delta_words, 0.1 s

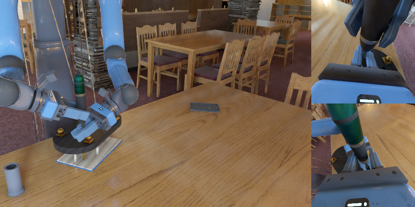R -213 360 786, 77 44 46, 47 11 -88, 37. L -230 438 780, -65 39 -65, -73 -7 68, 14. Base. Camera 573, 1 38 92, 100 -3 0

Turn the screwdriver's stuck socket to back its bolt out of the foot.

R right 0 tipaway 0 L right 2 near 3 ccw 4 close 14 B500500500
